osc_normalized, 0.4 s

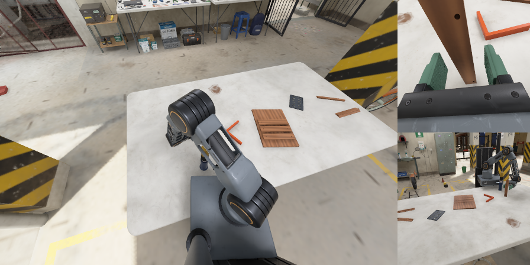R 459 126 113, 54 -80 -26, -83 -56 0, 59. Base. Camera 10 165 733, 55 -2 -83, -3 -100 0

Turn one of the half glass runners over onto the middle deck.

[-0.009, 0.017, -0.061, -0.143, -0.097, 0.002, 0.05, 0.000, 0.000, 0.000]
